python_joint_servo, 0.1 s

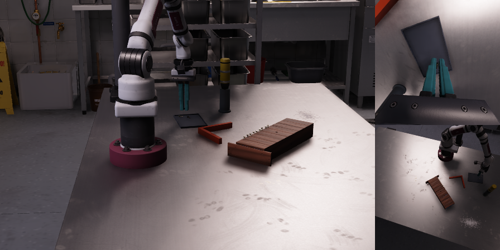R joints -68 40 103 -12 43 -18, 159 373 51, 1 -2 -100, -97 25 -1, 6. Camera 49 -1636 621, 6 95 -30, 100 -6 -1
arm.servo_j([-1.179, 0.700, 1.799, -0.214, 0.755, -0.314])
arm.gripper.move(0.006)

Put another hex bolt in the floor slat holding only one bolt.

arm.servo_j([-1.182, 0.636, 1.694, -0.333, 1.056, -0.406])
arm.gripper.move(0.000)
